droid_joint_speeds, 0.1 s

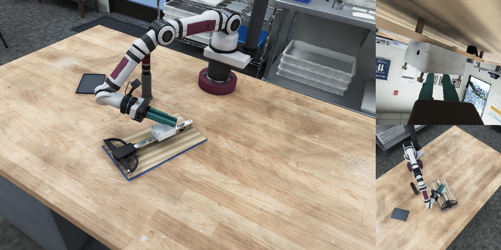R joints 24 82 52 1 138 -26, 414 21 840, -27 94 -20, -94 -30 -17, 15. Camera 1030 378 1448, -68 -33 -66, -50 86 8

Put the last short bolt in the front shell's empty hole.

[0.01, -0.18, 0.19, 0.00, -0.01, 0.00, 0.88]
